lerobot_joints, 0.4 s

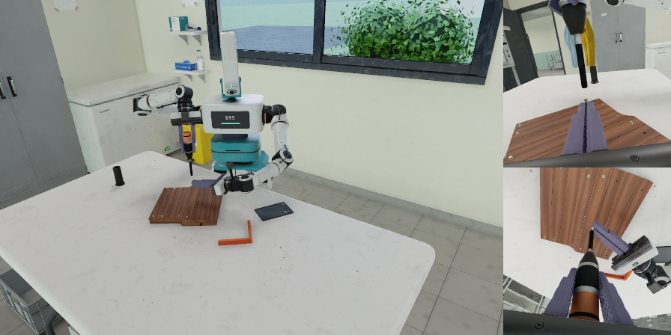R joints 117 36 -84 101 -90 87 -128, 533 -112 275, 53 13 -84, -25 97 -1, 36. L joints 61 11 -53 52 -51 75 -84, 529 -102 108, -25 -96 -14, -97 25 1, 2. Torso joints 216. Base. Camera 1914 384 875, -89 -14 -44, -14 99 -4
{"right_j1.pos": 116.7, "right_j2.pos": 36.0, "right_j3.pos": -84.0, "right_j4.pos": 101.3, "right_j5.pos": -90.4, "right_j6.pos": 86.9, "right_j7.pos": -127.6, "right_grip.pos": 28, "left_j1.pos": 61.1, "left_j2.pos": 10.6, "left_j3.pos": -53.4, "left_j4.pos": 51.6, "left_j5.pos": -50.7, "left_j6.pos": 74.7, "left_j7.pos": -84.0, "left_grip.pos": 1, "t1.pos": 215.9, "forward.pos": 0.0, "left.pos": 0.0, "turn_left.pos": 0.0}

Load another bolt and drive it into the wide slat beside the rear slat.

{"right_j1.pos": 116.1, "right_j2.pos": 36.4, "right_j3.pos": -84.2, "right_j4.pos": 102.5, "right_j5.pos": -90.9, "right_j6.pos": 86.3, "right_j7.pos": -127.0, "right_grip.pos": 0, "left_j1.pos": 60.2, "left_j2.pos": 9.8, "left_j3.pos": -52.4, "left_j4.pos": 50.3, "left_j5.pos": -49.4, "left_j6.pos": 76.0, "left_j7.pos": -85.9, "left_grip.pos": 0, "t1.pos": 216.0, "forward.pos": 0.0, "left.pos": 0.0, "turn_left.pos": 0.0}
